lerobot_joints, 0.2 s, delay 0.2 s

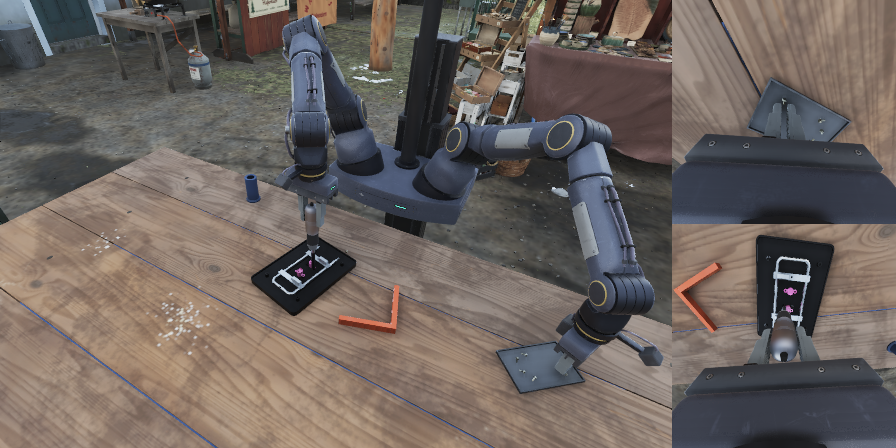R joints -19 43 7 76 -24 72 36, 525 -51 942, 0 0 -100, -4 -100 0, 34. L joints 37 50 3 57 -21 62 -145, 514 551 787, 0 0 -100, 89 -46 0, 7. Torso joints 454. Base. Camera 1104 316 1474, -69 -36 -63, -48 88 2
{"right_j1.pos": -18.6, "right_j2.pos": 42.5, "right_j3.pos": 6.8, "right_j4.pos": 76.2, "right_j5.pos": -24.0, "right_j6.pos": 71.6, "right_j7.pos": 36.1, "right_grip.pos": 31, "left_j1.pos": 37.1, "left_j2.pos": 50.0, "left_j3.pos": 3.0, "left_j4.pos": 57.1, "left_j5.pos": -21.1, "left_j6.pos": 62.5, "left_j7.pos": -144.8, "left_grip.pos": 7, "t1.pos": 454.0, "forward.pos": 0.0, "left.pos": 0.0, "turn_left.pos": 0.0}

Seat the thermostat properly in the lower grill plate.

{"right_j1.pos": -19.4, "right_j2.pos": 40.9, "right_j3.pos": 7.1, "right_j4.pos": 74.4, "right_j5.pos": -23.3, "right_j6.pos": 75.0, "right_j7.pos": 35.6, "right_grip.pos": 0, "left_j1.pos": 35.5, "left_j2.pos": 47.0, "left_j3.pos": 2.7, "left_j4.pos": 59.9, "left_j5.pos": -20.9, "left_j6.pos": 63.2, "left_j7.pos": -142.0, "left_grip.pos": 18, "t1.pos": 454.1, "forward.pos": 0.0, "left.pos": 0.2, "turn_left.pos": 0.0}
